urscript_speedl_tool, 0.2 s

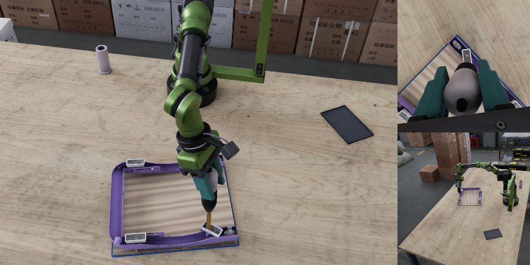R 30 746 573, 27 95 -15, -47 0 -88, 37. Camera 961, 0 71 70, 100 0 0

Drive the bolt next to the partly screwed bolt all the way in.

speedl(in_tool([-0.001, -0.001, -0.001, 0.10, 0.02, -0.35]), a=5)
rq_move(254)
